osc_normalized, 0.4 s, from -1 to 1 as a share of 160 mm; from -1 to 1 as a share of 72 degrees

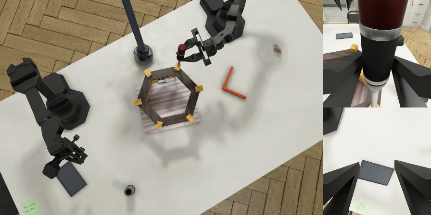R 309 -469 268, 0 0 -100, 87 50 0, 40. L 199 81 346, -17 -94 -31, -98 18 0, 30. Camera 515 -192 1414, -16 10 -98, 50 87 0

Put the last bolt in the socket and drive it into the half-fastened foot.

[0.000, 0.000, 0.000, 0.000, 0.000, 0.000, -0.23, 0.000, 0.009, -0.014, 0.000, 0.000, 0.000, 0.23]
